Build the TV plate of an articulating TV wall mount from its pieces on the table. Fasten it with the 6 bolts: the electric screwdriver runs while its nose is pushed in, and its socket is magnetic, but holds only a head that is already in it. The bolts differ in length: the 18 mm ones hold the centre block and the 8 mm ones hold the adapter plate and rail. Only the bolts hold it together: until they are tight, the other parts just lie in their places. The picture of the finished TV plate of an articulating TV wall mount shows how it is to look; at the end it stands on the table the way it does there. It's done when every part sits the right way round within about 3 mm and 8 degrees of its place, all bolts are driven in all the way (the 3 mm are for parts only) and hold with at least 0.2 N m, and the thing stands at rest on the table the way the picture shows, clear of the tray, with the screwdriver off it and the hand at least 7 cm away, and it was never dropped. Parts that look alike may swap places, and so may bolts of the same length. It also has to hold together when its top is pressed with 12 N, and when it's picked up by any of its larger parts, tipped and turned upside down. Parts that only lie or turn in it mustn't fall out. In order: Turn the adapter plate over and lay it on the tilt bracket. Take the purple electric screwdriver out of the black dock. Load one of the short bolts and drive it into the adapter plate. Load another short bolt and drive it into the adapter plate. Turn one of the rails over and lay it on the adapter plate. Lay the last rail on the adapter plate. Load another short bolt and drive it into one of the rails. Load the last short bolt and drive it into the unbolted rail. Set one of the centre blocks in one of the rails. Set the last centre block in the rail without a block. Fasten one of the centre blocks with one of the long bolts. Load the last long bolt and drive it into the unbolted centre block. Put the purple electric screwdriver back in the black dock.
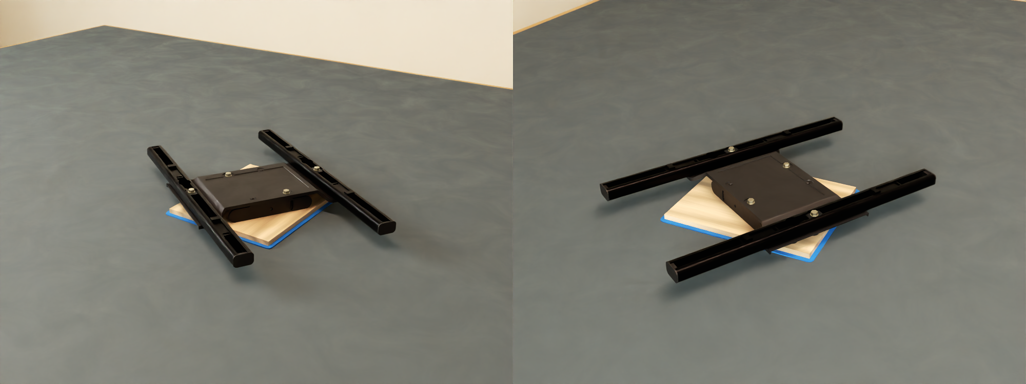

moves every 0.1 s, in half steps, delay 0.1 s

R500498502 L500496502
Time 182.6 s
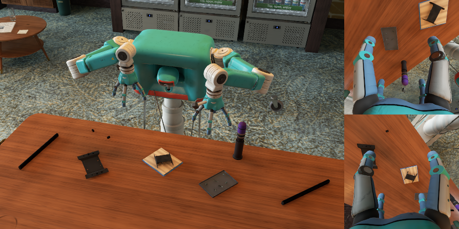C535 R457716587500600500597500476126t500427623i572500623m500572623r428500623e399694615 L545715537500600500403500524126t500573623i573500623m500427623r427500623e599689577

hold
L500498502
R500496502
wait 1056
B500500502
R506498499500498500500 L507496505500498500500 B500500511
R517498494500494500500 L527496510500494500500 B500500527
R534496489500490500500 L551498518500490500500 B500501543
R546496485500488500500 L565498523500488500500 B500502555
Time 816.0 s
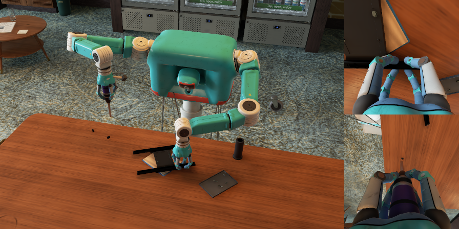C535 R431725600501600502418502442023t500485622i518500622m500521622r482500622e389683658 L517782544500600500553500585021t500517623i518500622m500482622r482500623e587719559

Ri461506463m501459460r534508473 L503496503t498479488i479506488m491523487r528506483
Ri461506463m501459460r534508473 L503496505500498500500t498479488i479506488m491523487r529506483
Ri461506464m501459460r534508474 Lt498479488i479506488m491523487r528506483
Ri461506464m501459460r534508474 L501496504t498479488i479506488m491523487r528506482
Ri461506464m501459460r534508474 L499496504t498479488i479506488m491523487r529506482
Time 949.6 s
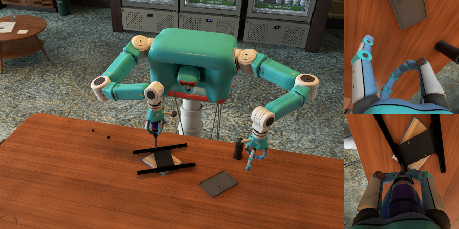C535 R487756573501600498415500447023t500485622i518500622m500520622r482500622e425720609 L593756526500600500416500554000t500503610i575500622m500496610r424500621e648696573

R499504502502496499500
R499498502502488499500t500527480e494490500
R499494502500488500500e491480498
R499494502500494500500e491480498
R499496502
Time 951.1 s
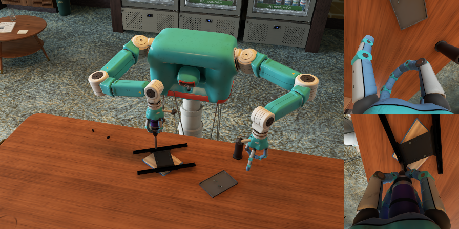C535 R487754573501600498419500442022t500485622i518500622m500520622r482500622e422712608 L593756526500600500416500554000t500503610i575500622m500496610r424500621e648696573

hold
hold
hold
hold
hold
hold
hold
hold
Rt500526480
hold
hold
hold
hold
hold
hold
hold
hold
hold
hold
hold
hold
hold
hold
hold
hold
hold
hold
hold
hold
hold
hold
hold
hold
Rt500526481
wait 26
Rm500461468
hold
hold
hold
hold
Rr537501469
Ri463501468r537501469
Ri463501468r537501469
Ri463501468r537501469
Ri463501468r537501469
Ri463501468
Ri463501468
Ri463501468
Ri463501468
Ri463501468
Ri463501468
Ri463501468
Ri463501468
Ri463501468
Ri463501468
Ri463501468
Ri463501468
Ri463501468
Ri463501468
Ri463501468
Ri463501468
Ri463501468
Ri463501468
Ri463501468
Ri463501468
Ri463501468
Ri463501468r537501468
Ri463501468r537501468
Ri463501468r537501468
Ri463501468r537501468
Ri463501468r537501468
Ri463501468r537501468
Ri463501468r537501468
Ri463501468r537501468
Ri463501468r537501468
Ri463501468r537501468
Ri463501468r537501468
Ri463501468r537501468
Ri463501468r537501468
Ri463501468r537501469
Ri463501468r537501469
Ri463501468r537501469
Ri463501468r537501469
Ri463501468r537501469
Rt500525482i463501468r537501469
Ri463501468r537501469
Ri463501468r537501469
Ri463501468r537501469
Ri463501468r537501469
Ri463501468r537501469
Ri463501468r537501469
Ri463501468r537501469
Ri463501468r537501469
Ri463501468r537501469
Ri463501468r537501469
Ri463501468r537501469
Ri463501468r537501469
Ri463501468r537501469
R501488502i463501468r537501469
R501472502i463501468r537501469
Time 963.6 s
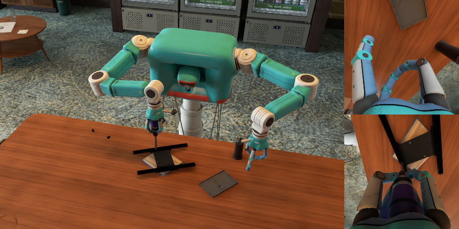C535 R487754573501600499419500442022t500485622i518500622m500520622r482500622e423712608 L593756526500600500416500554000t500503610i575500622m500496610r424500621e648696573

R495456505i463501468r537501469e493466498
R482442511i463501468r537501469e478442504
R465436517i463501468r537501469
R449436526i463501468r537501469e454456529
R438438531i463501468r537501469e445442541
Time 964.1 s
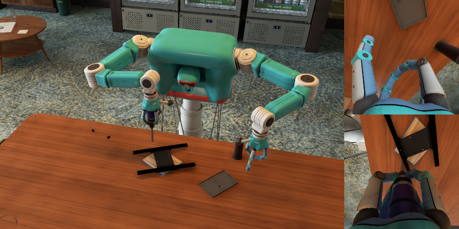C535 R481741576501600498419500442022t500485622i518500622m500520622r482500622e418702609 L593756526500600500416500554000t500503610i575500622m500496610r424500621e648696573

R432438534i463501468r537501469e443438552
R431442536i463501468r537501469 Le500498500
R425456538i463501468r537501469e446474563
R419470539502500501500i463501468r537501469 Le500506500
R417474540502500501500i463501468r537501469
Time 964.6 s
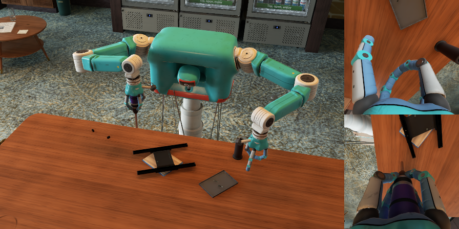C535 R462728585501600498419500442022t500485622i518500622m500520622r482500622e403691623 L593755526500600500416500554000t500503610i575500622m500496610r424500621e648695573

R416486544i463501468r537501469
R419482539i463501468r537501469
R420486543502500501500i463501468r537501469
R422488543i463501468r537501469
R433490536i463501468r537501469
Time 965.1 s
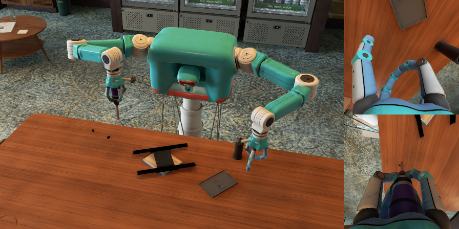C535 R439725596501600500419501442022t500485622i518500622m500520622r482500622e391687646 L593756526500600500416500554000t500503610i575500622m500496610r424500621e648696574

R451492525501500502500i463501468r537501469
R469492516i463501468r537501469
R486492508i463501468r537501469
Ri463501468r537501469
Ri463501468r537501469
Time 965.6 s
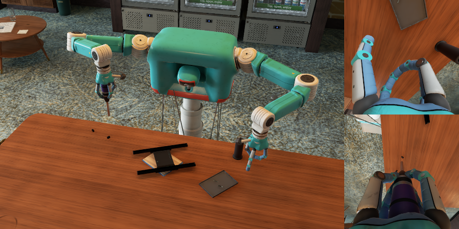C535 R429724601500600501419501442022t500485622i518500622m500520622r482500622e388683660 L593756526500600500416500554000t500503610i575500622m500496610r424500621e648696574

Ri463501468r537501469
Ri463501468r537501469
Ri463501468r537501469
Ri463501468r537501469
Ri463501468r537501469
Ri463501468r537501469
Ri463501468r537501469
Ri463501468r537501469
Ri463501468r537501469
Ri463501468r537501469
Ri463501468r537501469
Ri463501467r537501468
Ri463501467r537501468
Ri463501468r537501469
Ri463501468r537501469
Ri463501468r537501469
Ri463501467r537501468
Ri463501467r537501468
Ri463501467r537501468
Ri463501468r537501469
Ri463501468r537501469
Ri463501467r537501468
Ri463501467r537501468
Ri463501467r537501468
Ri463501468r537501469
Ri463501467r537501468
Ri463501467r537501468
Ri463501467r537501468 B500500498
R500494506i463501467r537501468 L496496499 B500500493
R493494514500502500500i463501467r537501468 L484496496500504500500 B499500483
R488494526500506500500i463501467r537501468 L471496491500506500500 B499500473
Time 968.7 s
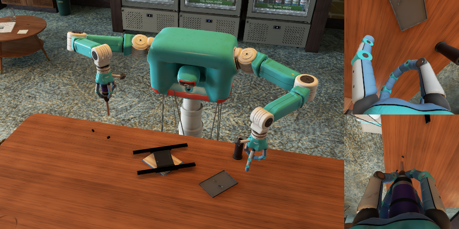C535 R429724603500600501418500443022t500485622i518500622m500520622r482500622e388683661 L591756525500600501417500556000t500503610i575500622m500496610r424500621e647696573

R484494533500508500500i463501467r537501468 L462496490500508500500 B499499465
R483496532500508500500i463501467r537501468 L459498489500508500500 B498498457
R483496531500508500500i463501467r537501468 L459498491500508500500 B498497449
R484494532500508500500i463501467r537501468 L460496496498508501500 B498495442
R487496531500506500500i463501467r537501468 L461496499500506500500 B497493436
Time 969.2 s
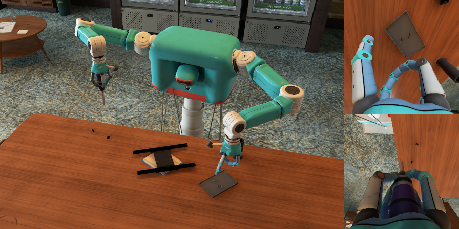C535 R419724629500600501407500463022t500485622i518500622m500521622r482500622e392679692 L560756517500600501432500573000t500503610i575500622m500496610r424500621e627698554

R490496529500506500500i463501467r537501468 L462496500500506500500 B497491431
R490494528500506500500i463501467r537501468 L465498503500506500500 B497489424
R490494529500504500500i463501467r537501468 L466498506500504500500 B497487421
R493496526500504500500i463501467r537501468 L472496509498504501500 B498485418
R495494524i463501467r537502468 L476496511498504501500 B499482414
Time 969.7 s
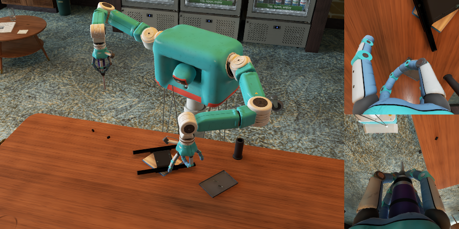C535 R415724668500600501400501493022t500485622i518500622m500521622r482500622e412673736 L515756518500600501457500590000t500503610i575500622m500496610r424500621e590699534

R494494521500504500500i463501467r537502468 L478498511 B499480414
R493496515i463501467r537502468 L484498510500502500500 B500477416
R495496509500500500500i463501467r537502468 L495496509500500500500 B500475418
R493494502502498501500i463502467r537502468 L502496507 B501473427
R489494488502496501500i463502467r537502468 L517498497500496500500 B500470434
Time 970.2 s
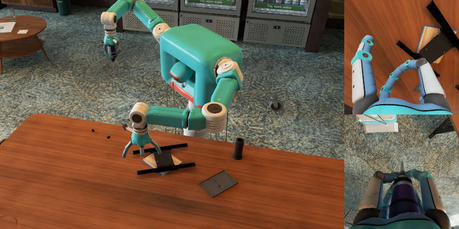C535 R424724708501600500403501526022t500485622i518500622m500521622r482500622e449669773 L470755534500600500489500599000t500503610i575500622m500496610r424500621e545700524

R488494485500494500500i463502467r537502468 L522498495500494500500 B500468440
R486496483500492500500i463502467r537502468 L525496491500492500500 B500466448
R484494488500494500500i463502467r537502468 L523496493500494500500 B500464453
R484494487500494500500i463502467r537502468 L521498492500494500500 B499462460
R486494486499494502500i463502467r537502468e478508489 L523498490500494500500 B499460467
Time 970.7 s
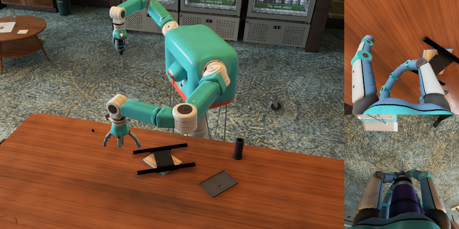C535 R432724727501600500409501541022t500485622i518500622m500521622r482500622e471673787 L449756548501600500506500600000t500503610i575500622m500496610r424500621e518699521

R488494485499494502500t500525483i463502467r537502468 L523496489500494500500 B499459471
R487494487500494500500i463502467r537502468 L522496490500494500500 B499457481
R481498480500494500500i463502467r537502468 L526498483500494500500 B499456493
R483494474500492500500i463502467r537502468 L532496478500492500500
R489492480i463502467r537502468 L530494484
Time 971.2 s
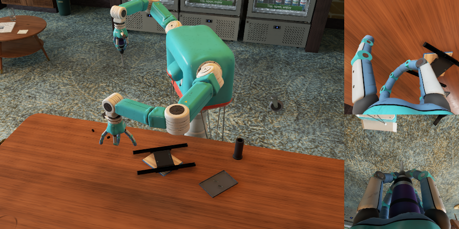C535 R432724729501600500409501543022t500485622i518500622m500521622r482500622e475677789 L446756550500600500507500600000t500503610i575500622m500496610r424500621e511698519

R493496490502496501500i463502467r537502468 L517498490500496500500
R496496493i463502467r537502468 L508498494
R499494496i463502467r537502468
Ri463502467r537502468
Ri463502467r537502468 L502496501
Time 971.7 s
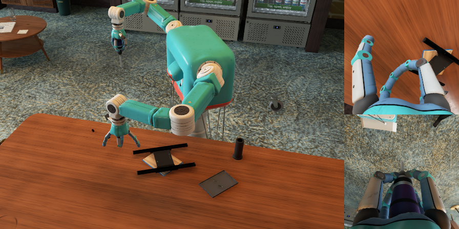C535 R430724727501600501408500540022t500485622i518500622m500521622r482500622e470680787 L450756548501600500504500600000t500503610i575500622m500496610r424500621e515698517

Ri463502467r537502468
Ri463502467r537502468
Ri463502467r537502468
Ri463502467r537502468 B500500500
Ri463502467r537502468
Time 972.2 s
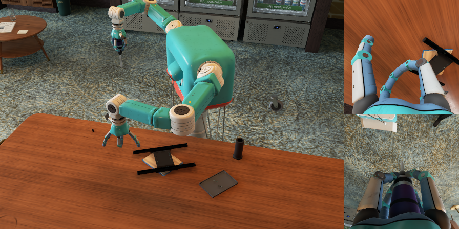C535 R430724727501600501408500540022t500485622i518500622m500521622r482500622e470680787 L450756548501600500504500600000t500503610i575500622m500496610r424500621e515698517

R501496498i463502467m501461467r537502468 L500498500
R506496506500502500500i463502467r537502468 L496496505500502500500
Ri463502467r537502468
R504494501i463502467r537502468 L502498501
R499496496500498500500i463502467r537502468 L503498497500498500500
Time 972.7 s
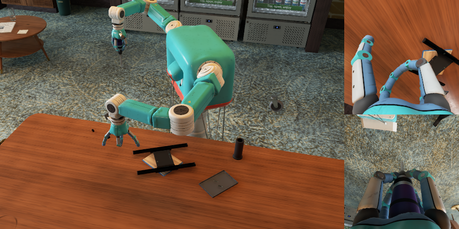C535 R431724727501600501409500541022t500485622i518500622m500521622r482500622e470679787 L449755548501600500505500600000t500503610i575500622m500496610r424500621e514698517

R499496498i463502467r537502468 L505498497
Ri463502467r537502468
R502494499i463502467r537502468 L504496499
R499494496i463502467r537502468 L503498497
Ri463502467r537502468
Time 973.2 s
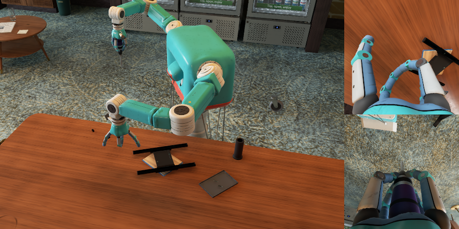C535 R431724727501600501408500540022t500485622i518500622m500521622r482500622e470680787 L450756548501600500504500600000t500503610i575500622m500496610r424500621e515698517

R502494501i463502467r537502468 L502496501
Ri463502467r537502468
Ri463502467r537502468
Ri463502467r537502468
Ri463502467r537502468
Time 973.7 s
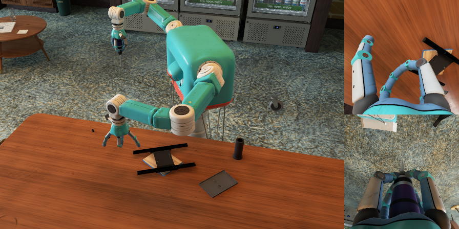C535 R430724727501600501408500540022t500485622i518500622m500521622r482500622e470680786 L450756548501600500504500600000t500503610i575500622m500496610r424500621e515698517

Ri463502467r537502468
Ri463502467r537502468
Ri463502467r537502468
Ri463502467r537502468
Ri463502467r537502468
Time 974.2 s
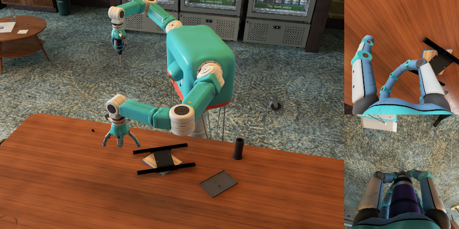C535 R430724727501600501408500540022t500485622i518500622m500521622r482500622e470680786 L450756548501600500504500600000t500503610i575500622m500496610r424500621e515698517

Ri463502467m501461467r537502468
Ri463502467m501461467r537502468
Ri463502467m501461467r537502468
Ri463502467m501461467r537502468
Ri463502467m501461467r537502468
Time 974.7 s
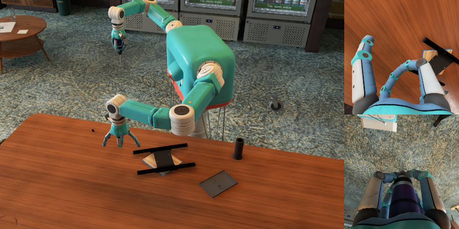C535 R430724727501600501408500540022t500485622i518500622m500521622r482500622e470680786 L450756548501600500504500600000t500503610i575500622m500496610r424500621e515698517

Ri463502467m501461467r537502468
Ri463502467m501461467r537502468
Ri463502467m501461467r537502468
Ri463502467m501461467r537502468
Ri463502467m501461467r537502468
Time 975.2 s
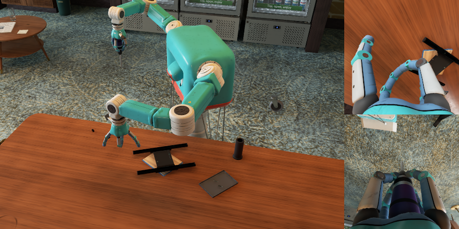C535 R430724727501600501408500540022t500485622i518500622m500521622r482500622e470680786 L450756548501600500504500600000t500503610i575500622m500496610r424500621e515698517

Ri463502467m501461467r537502468
Ri463502467m501461467r537502468
Rt500524483i463502467m501461467r537502468
Ri463502467m501461467r537502468
Ri463502467m501461467r537502468
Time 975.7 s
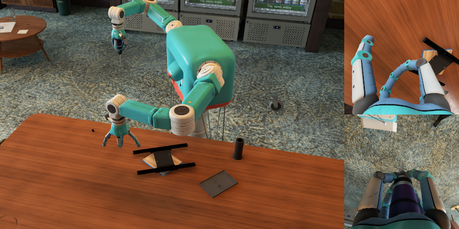C535 R430724727501600501408500540022t500485622i518500622m500521622r482500622e470680786 L450756548501600500504500600000t500503610i575500622m500496610r424500621e515698517

Ri463502467m501461467r537502468
Ri463502467m501461467r537502468
Ri463502467m501461467r537502468
Ri463502467m501461467r537502468
Ri463502467m501461467r537502468
Ri463502467m501461467r537502468
Ri463502467m501461467r537502468
Ri463502467m501461467r537502468
Ri463502467m501461467r537502468
Ri463502467m501461467r537502468
Ri463502467m501461467r537502468
Ri463502467m501461467r537502468
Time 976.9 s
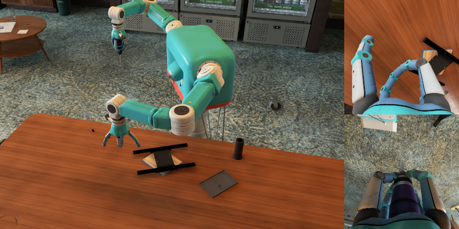C535 R430724727501600501408500540022t500485622i518500622m500521622r482500622e470680786 L450756548501600500504500600000t500503610i575500622m500496610r424500621e515698517

Ri463502467m501461467r537502468
Ri463502467m501461467r537502468 Lt500484487i496500501m500520477r505500502
Ri463502467m501461467r537502468 Lt500486493i478500502m500512482r523500502
Ri463502467m501461467r537502468 Lt500490504i456500489m500499481r545500490
Ri463502467m501461467r537502468 Lt500499511i453500476m500491483r547500476
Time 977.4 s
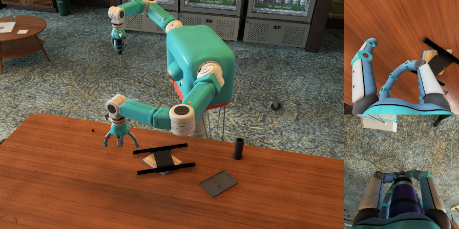C535 R430724727501600501408500540022t500485622i518500622m500521622r482500622e470680786 L450756548501600500504500600000t500500611i562500624m500493611r438500624e515698517

Ri463502467m501461467r537502468 Lt500502512i467500468m500491481r533500468
Ri463502467m501461467r537502468 Lt500506511m500501483
Ri463502467m501461467r537502468 Lt500500502m500495497
Ri463502467m501461467r537502468 Lt500501501m500497498
Ri463502467m501461467r537502468 Lm500497498
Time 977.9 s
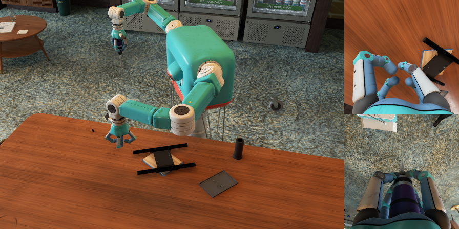C535 R430724727501600501408500540022t500485622i518500622m500521622r482500622e470680786 L450756548501600500504500600002t500498622i520500592m500483593r480500592e515698517

Ri463502466m501461467r537502468
Ri463502466m501461467r537502468 Lt500501501
Ri463502466m501461467r537502468
Ri463502466m501461467r537502468
Ri463502466m501460467r537502468 L498498508500504500500
